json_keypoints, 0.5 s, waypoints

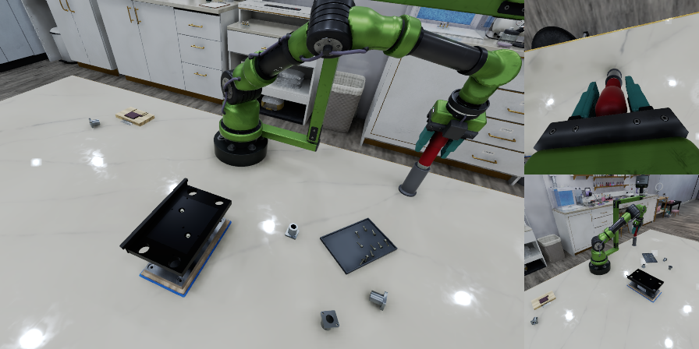R -47 508 148, -24 0 -97, 0 100 0, 48. Camera 607 294 500, -70 -25 -67, -38 92 6
{"arm": {"points": [-17.8, 508.1, 264.2, -46.7, 473.7, 147.8, -46.6, 542.1, 147.6]}}

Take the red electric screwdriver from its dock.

{"arm": {"points": [-17.5, 510.2, 273.9, -46.5, 499.9, 157.5, -46.4, 519.9, 157.4]}}
